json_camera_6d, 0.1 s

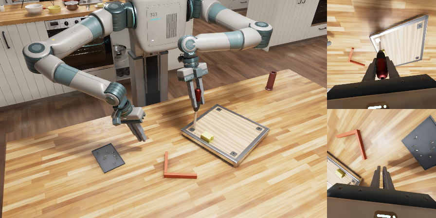R -94 127 1104, 34 71 62, -90 5 44, 9. L 152 -26 1112, 21 93 31, 82 -34 47, 32. Camera 820, 0 -81 -58
{"right": {"position": [-0.094, 0.127, 1.104], "rotation": [-0.279, 0.705, -0.652, -0.897, 0.052, 0.439], "gripper": 0.009}, "left": {"position": [0.152, -0.026, 1.112], "rotation": [-0.537, -0.157, 0.829, 0.818, -0.337, 0.466], "gripper": 0.032}}

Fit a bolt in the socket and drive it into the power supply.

{"right": {"position": [-0.147, 0.136, 1.104], "rotation": [-0.681, 0.616, -0.396, -0.656, -0.273, 0.703], "gripper": 0.010}, "left": {"position": [0.153, -0.025, 1.113], "rotation": [-0.537, -0.157, 0.829, 0.818, -0.338, 0.466], "gripper": 0.022}}
